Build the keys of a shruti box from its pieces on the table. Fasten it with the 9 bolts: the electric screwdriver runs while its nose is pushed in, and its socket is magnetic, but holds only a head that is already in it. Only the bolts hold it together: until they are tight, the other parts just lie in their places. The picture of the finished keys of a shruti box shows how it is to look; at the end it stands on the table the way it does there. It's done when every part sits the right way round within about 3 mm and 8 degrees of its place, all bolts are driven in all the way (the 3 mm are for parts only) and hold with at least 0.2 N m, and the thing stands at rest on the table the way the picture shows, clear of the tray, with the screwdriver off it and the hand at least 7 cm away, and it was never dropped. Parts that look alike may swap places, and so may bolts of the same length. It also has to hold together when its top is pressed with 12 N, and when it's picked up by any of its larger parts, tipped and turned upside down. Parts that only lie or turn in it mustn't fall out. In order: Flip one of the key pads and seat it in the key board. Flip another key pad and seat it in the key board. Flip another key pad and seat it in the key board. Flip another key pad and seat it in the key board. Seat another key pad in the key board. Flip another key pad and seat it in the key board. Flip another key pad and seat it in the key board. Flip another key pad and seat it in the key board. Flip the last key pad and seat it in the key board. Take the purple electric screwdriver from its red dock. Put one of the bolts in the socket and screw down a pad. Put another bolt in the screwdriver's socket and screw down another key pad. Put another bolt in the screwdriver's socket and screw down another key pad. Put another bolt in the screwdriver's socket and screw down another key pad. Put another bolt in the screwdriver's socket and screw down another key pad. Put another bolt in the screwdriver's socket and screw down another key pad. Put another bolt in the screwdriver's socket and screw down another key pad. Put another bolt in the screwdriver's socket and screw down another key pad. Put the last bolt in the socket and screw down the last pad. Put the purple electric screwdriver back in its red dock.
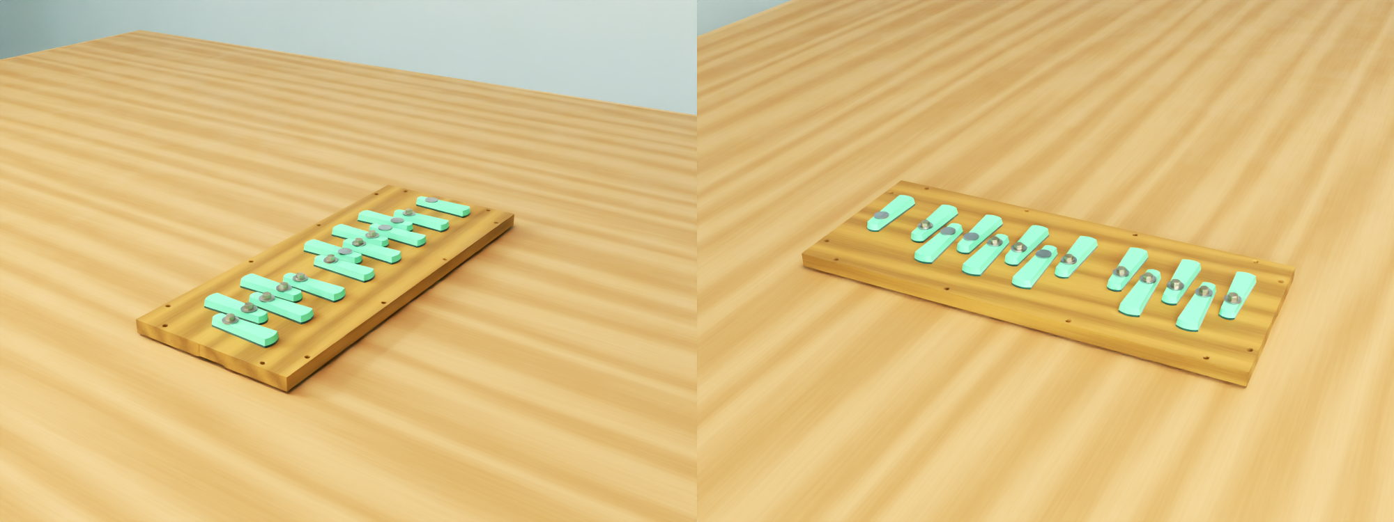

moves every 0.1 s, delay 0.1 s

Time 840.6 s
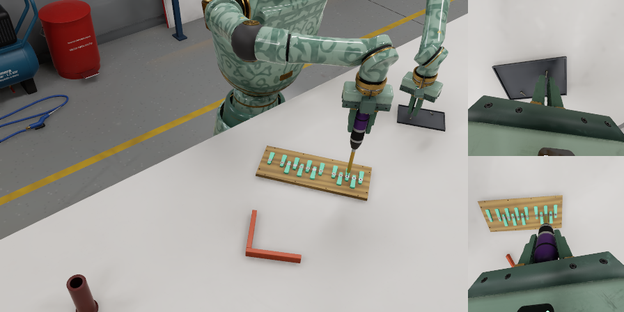C543 R579691481501600498599498487033e510639500 L645733552506600506420501561007e648633607

R500501501 L500508501
R499500501 L500505500
R499500501 L500504500
R499500501
R499500501 L499501501
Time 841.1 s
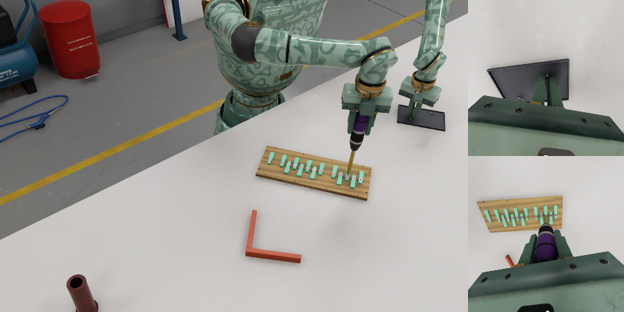C543 R579692481501600498599498487033e510640500 L645737552506600506420501561007e648635606

hold
R499499501
L500501501500500500494
hold
hold
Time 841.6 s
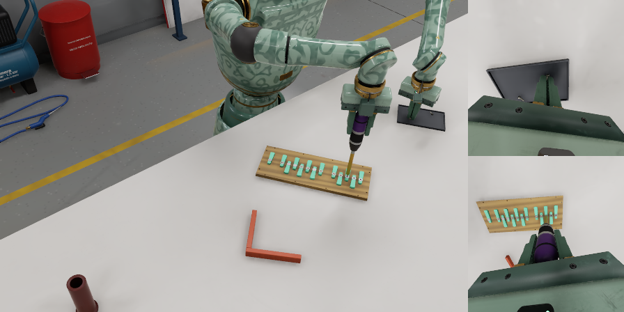C543 R579693481501600497599498487033e510640500 L645737552506600505420501561002e648635606

R500499500
hold
hold
hold
hold
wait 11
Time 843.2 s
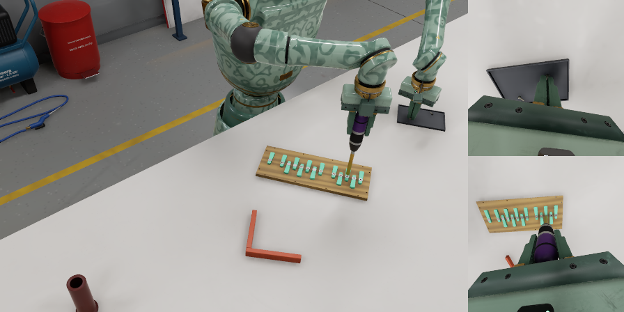C543 R579693481501600498599498487033e510640500 L645737552506600506421501561002e648635606

R500500501
R501502500
R500502500
R500501500
hold
